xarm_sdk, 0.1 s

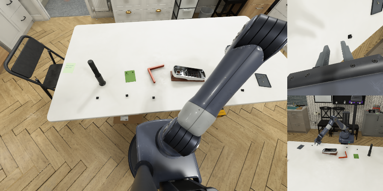R 390 -468 71, -20 -47 -86, -11 -86 49, 32. Base. Camera 5 146 676, 46 -4 -88, -10 -100 0
arm.set_servo_cartesian([390.3, -468.4, 71.4, 150.1, 7.1, -11.2])
arm.set_gripper_position(246)
base.move(0.0, 0.0, 0.0)

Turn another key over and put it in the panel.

arm.set_servo_cartesian([376.5, -491.4, 71.6, 150.9, 18.8, 7.2])
